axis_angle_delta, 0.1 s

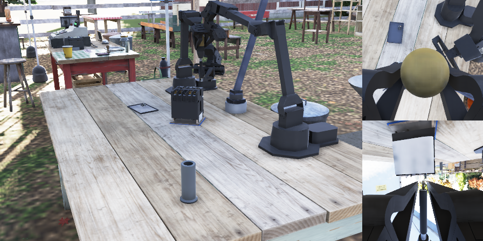R 152 -47 161, 70 66 -26, -69 73 -1, 15. L 162 -46 304, 9 -47 -88, -98 -20 1, 35. Camera 897 1484 525, -36 -88 -31, -92 39 -2

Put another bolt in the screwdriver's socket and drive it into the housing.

right position: -0.7 -0.9 0.2; rotation: 0.33 0.55 -0.77 1.2
left position: 0.0 0.0 -0.2; rotation: 0.97 0.25 0.00 0.5; gripper: 2.5
